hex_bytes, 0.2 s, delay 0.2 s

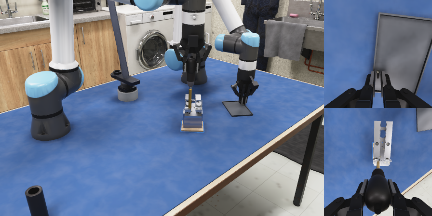R 101 320 1002, -1 100 5, 100 1 -6, 35. L 369 558 1237, 0 100 0, -98 0 -21, 10. Camera 592, -1 44 90, 100 1 0

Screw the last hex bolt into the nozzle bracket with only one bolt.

800800800800800800FFF800800800800800800E1F
